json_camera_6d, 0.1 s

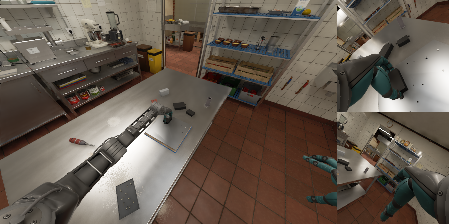R 437 204 345, 15 28 95, 25 -94 24, 96, tips 15 -12 123, 21 104 125, 4 106 126, -13 107 122. L -5 57 925, -2 70 71, -54 60 -60, 57, tips 15 -9 125, 24 -81 125, 6 -81 125, -10 -43 56. Base. Head 37 45. Camera 1495, 0 -71 -70
{"right": {"position": [0.437, 0.204, 0.345], "rotation": [-0.957, -0.201, 0.210, 0.250, -0.938, 0.240], "gripper": 0.096, "thumb": [0.015, -0.012, 0.123], "index": [0.021, 0.104, 0.125], "middle": [0.004, 0.106, 0.126], "ring": [-0.013, 0.107, 0.122]}, "left": {"position": [-0.005, 0.057, 0.925], "rotation": [0.843, 0.394, -0.367, -0.538, 0.596, -0.597], "gripper": 0.057, "thumb": [0.015, -0.009, 0.125], "index": [0.024, -0.081, 0.125], "middle": [0.006, -0.081, 0.125], "ring": [-0.010, -0.043, 0.056]}, "base": [0.000, 0.000, 0.000], "head": [0.640, 0.777]}

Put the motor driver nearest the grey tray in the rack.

{"right": {"position": [0.437, 0.205, 0.345], "rotation": [-0.957, -0.201, 0.210, 0.250, -0.938, 0.241], "gripper": 0.096, "thumb": [0.015, -0.012, 0.124], "index": [0.021, 0.106, 0.125], "middle": [0.004, 0.106, 0.126], "ring": [-0.013, 0.106, 0.122]}, "left": {"position": [-0.005, 0.058, 0.925], "rotation": [0.843, 0.393, -0.366, -0.537, 0.594, -0.598], "gripper": 0.042, "thumb": [0.016, -0.019, 0.124], "index": [0.023, -0.077, 0.125], "middle": [0.006, -0.076, 0.124], "ring": [-0.010, -0.043, 0.056]}, "base": [0.000, 0.000, 0.001], "head": [0.640, 0.777]}
